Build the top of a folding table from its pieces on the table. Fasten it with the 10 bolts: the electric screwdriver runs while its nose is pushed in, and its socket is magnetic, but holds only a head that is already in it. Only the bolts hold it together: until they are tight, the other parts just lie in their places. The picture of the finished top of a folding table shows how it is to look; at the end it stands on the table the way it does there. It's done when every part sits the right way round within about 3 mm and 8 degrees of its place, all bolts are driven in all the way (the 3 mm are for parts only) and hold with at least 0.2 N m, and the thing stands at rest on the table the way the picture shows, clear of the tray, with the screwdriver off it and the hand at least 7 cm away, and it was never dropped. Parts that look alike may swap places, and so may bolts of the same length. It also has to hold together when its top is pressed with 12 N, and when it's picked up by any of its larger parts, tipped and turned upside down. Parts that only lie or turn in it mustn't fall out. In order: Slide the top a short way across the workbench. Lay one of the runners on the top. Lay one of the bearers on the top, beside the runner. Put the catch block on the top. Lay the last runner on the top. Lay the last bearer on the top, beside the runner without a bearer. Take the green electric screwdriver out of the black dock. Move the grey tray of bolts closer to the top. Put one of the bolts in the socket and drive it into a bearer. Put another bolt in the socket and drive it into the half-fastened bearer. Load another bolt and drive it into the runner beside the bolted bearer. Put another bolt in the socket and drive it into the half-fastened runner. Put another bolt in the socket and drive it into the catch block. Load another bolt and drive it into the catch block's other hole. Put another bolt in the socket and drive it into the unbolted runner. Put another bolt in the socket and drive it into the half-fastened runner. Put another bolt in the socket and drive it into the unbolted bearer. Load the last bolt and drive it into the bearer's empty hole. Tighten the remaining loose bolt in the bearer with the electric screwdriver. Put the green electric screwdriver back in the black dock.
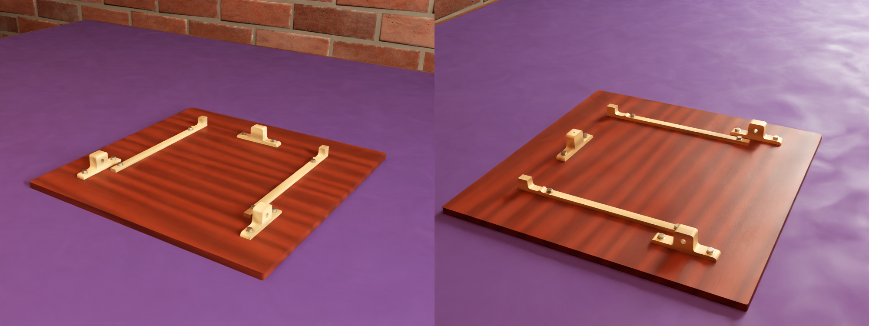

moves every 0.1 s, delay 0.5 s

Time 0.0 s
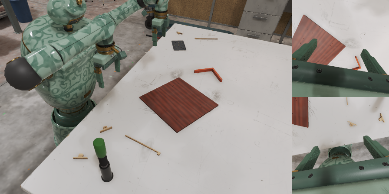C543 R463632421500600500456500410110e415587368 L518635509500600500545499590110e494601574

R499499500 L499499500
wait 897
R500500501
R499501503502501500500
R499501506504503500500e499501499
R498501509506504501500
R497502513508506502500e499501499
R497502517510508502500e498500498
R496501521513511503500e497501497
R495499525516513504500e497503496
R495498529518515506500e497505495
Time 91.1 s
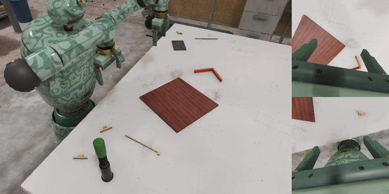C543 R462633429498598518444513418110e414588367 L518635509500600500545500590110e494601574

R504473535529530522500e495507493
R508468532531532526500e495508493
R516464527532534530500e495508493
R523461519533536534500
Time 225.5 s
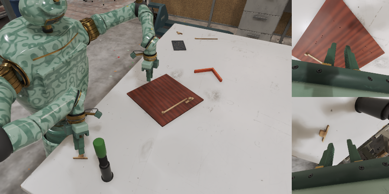C543 R434679365499590456566467432033e404611325 L504673473501600500538500592022e491604543

R495508509491480516500
R496511508492484513500e523512523
R497514506494489510500
R498514504496493507500
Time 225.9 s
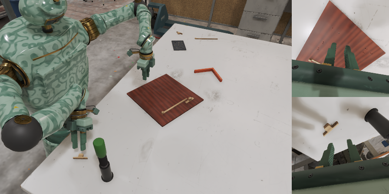C543 R432682369499581441591476466033e419610334 L500672475501600499544500590022e490604546

R499512502498496504500
R499510501
R499506500
hold
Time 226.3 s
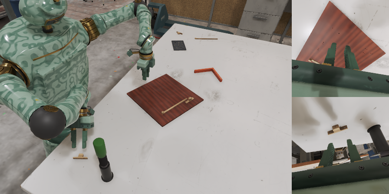C543 R431686373500572431600495494033e431613345 L500673475500600499544500590022e490604545

hold
hold
hold
hold
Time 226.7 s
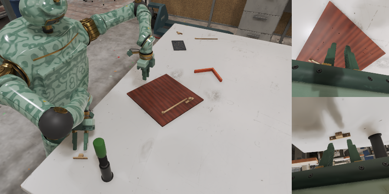C543 R430691374499570429600500499033e434618349 L500673475500600499544500590022e490605545

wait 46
R500500500
R500502499
R500504498
R499507497
R499510496
R499510496
R500509497
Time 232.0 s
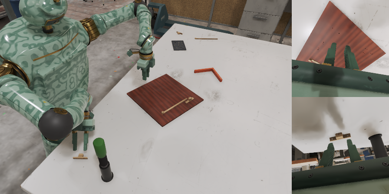C543 R430692373499570429600500499033e434619349 L500673475500600499544500590022e490605545

R500506498e495509495
hold
hold
R500500500
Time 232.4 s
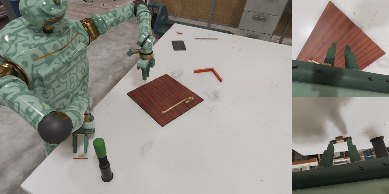C543 R430695372499570429600500499033e433621347 L500673475500600499544500590022e490605545

R500500500500500500467
hold
hold
hold
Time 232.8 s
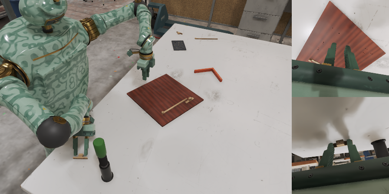C543 R430697371499570429600500499033e432625346 L500673475500600499544500590022e490604545

hold
hold
hold
hold
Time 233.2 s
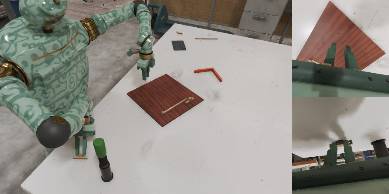C543 R430697371499570429600500499017e431625346 L500673475500600499544500590022e490604545

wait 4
R499499500
R499497500
R500492500
R500486501
R504482505502501498500
R509480510504502495500
R517482517508503491500
R525486525511503488500e499497498
R533492533515505485500
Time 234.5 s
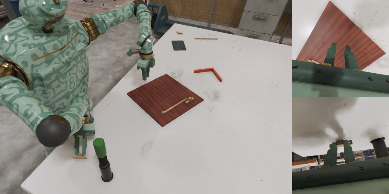C543 R430695371499571429600500499017e432623346 L500673475500600499544500590022e490604545

R539497539518506482500
R541499542520507482500e500525501
R542499543521507482500
R542499543523508483500
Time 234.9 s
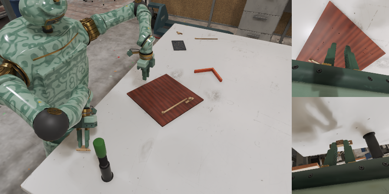C543 R436688377504576435599491496017e432616346 L500673475500600499544500590022e490604545

R542498543523508484500e496536505
R541497543524508485500
R541497544525508486500
R541496543525508488500
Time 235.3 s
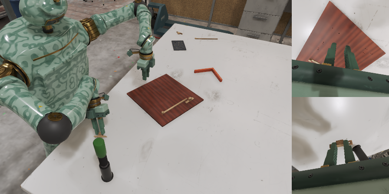C543 R452686393519588456594470481017e433622347 L500673475500600499544500590022e490605545

R541496544526508489500
R541496544526507490500
R541496543527507492500e498533522
R541496543527507493500
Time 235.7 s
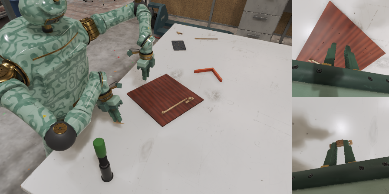C543 R470685411535592483582462458017e432635350 L500673475500600499544500590022e490604545

R538497542526507494500
R532500536523505495500
R526506529519504496500
R518512519514503498500
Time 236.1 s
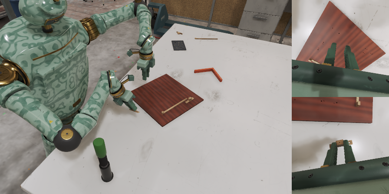C543 R488683430547588512571471436017e432648357 L500673475500600499544500590022e490604545

R510515512508501499500
R504514506504500499500
R500510503
R499506500
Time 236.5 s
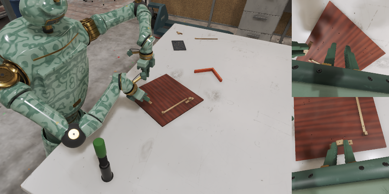C543 R503683446554576536563492423017e432658368 L500672475500600499544500590022e490605545

R499502500
hold
hold
hold
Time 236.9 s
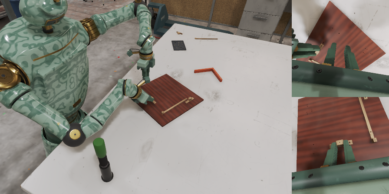C543 R507689450555571543562500421017e430664373 L500673475500600499544500590022e490605545

hold
hold
hold
hold
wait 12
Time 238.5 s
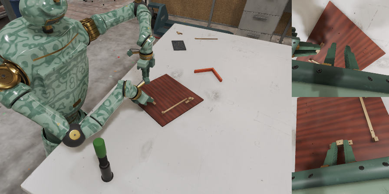C543 R507690450555571543562500421017e430664373 L500673475500600499544500590022e490605545

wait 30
R499501500
R499504500
R499507500499500500500
R499510500
R499509500499500499500
R500507500
R500504500
R499503500
R499502500
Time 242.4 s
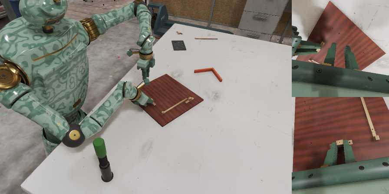C543 R507692450555571543562499421017e429665373 L500673475500600499544500590022e490605545

hold
hold
hold
hold
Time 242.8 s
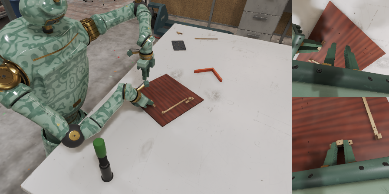C543 R507695450556571543562498421017e428666373 L500673475500600499544500590022e490605545

hold
R499502500499500501515
R499502500499500500511
R500499501500500499500
R499496500
R498495499
R497492498
R496487497
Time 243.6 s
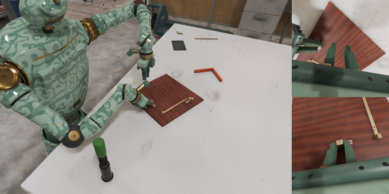C543 R507695450556571543562498421032e428667373 L500673475500600499544500590022e490605545

R494480496
R492474494
R491473493
R491475493
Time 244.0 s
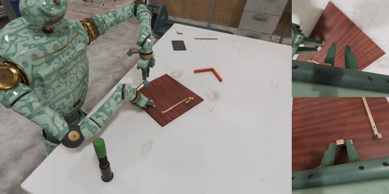C543 R506694450557571543562498421028e428667373 L500673475500600499544500590022e490605545

R493480495
R496486497
R498492498
hold
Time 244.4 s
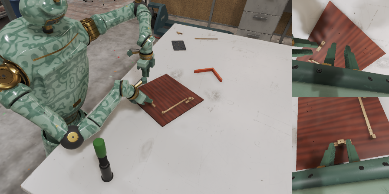C543 R504686448557570543562498421028e429664370 L500673475500600499544500590022e490605545

hold
hold
hold
hold
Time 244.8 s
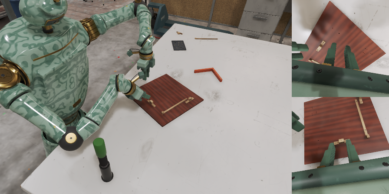C543 R501678446557571542562498421028e430661367 L500673475500600499544500590022e490605545

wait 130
B500503500
B499508500
B499513500
B499518500
B498523500
B497528500
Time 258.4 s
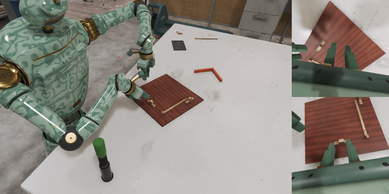C543 R501677446557571543562498421028e430661367 L500673475500600499544500590022e490605545

B497532500
B497536500
B497540500
B496544500
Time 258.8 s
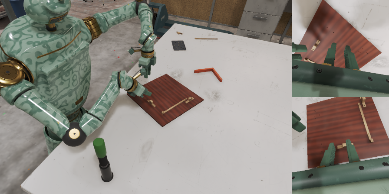C543 R503677451557571543562498421028e432661371 L503673480500600500544500590022e492605550

B496548501
B496551501
B495553500
B495555500
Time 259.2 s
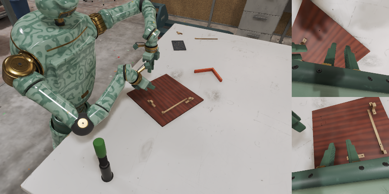C543 R509677465557571543562498421028e437661384 L508673494500600499544500590022e497605563

R499499501 B495557500
B495558500
B495560500
B495560501
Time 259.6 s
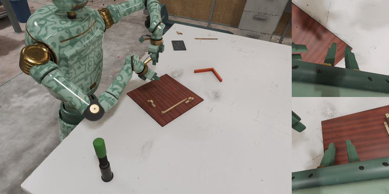C543 R516677485556571543562498421028e444661403 L515673514500600499544500590022e504605582

B495560501
B495560500
B495559500
B495558500
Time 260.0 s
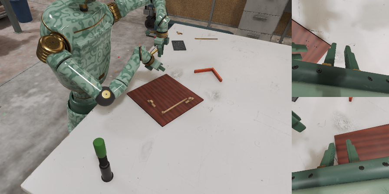C543 R525677507557571543562498421028e453661425 L524673536500600499544500590022e513605604

B495555500
B495553500
B495551500
B496548500
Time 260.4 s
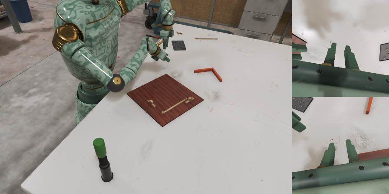C543 R535677532556571543562498422028e462661449 L534673560500600499544500590022e522605628

B496544501
B497541501
B497538500
B497533500
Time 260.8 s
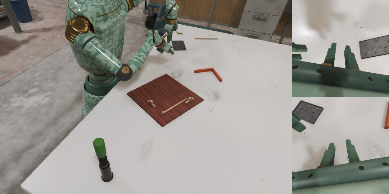C543 R543677554556571543562498422028e471661472 L542673582500600499544500590022e531605651

B497529500
B498523500
B499519500
B499514500
